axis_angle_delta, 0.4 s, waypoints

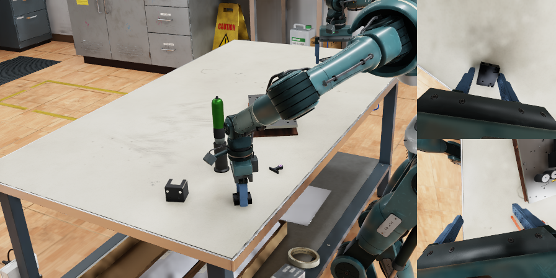R 371 -330 192, 0 0 -100, 94 35 1, 110. L 366 378 17, 0 0 -100, 60 -80 0, 51. Base. Camera -267 1461 776, 51 -75 -42, -85 -53 -7

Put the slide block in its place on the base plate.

right position: 0.0 0.0 0.0
left position: 0.1 -0.1 -0.3; rotation: -0.12 -0.98 -0.13 0.1; gripper: 1.1
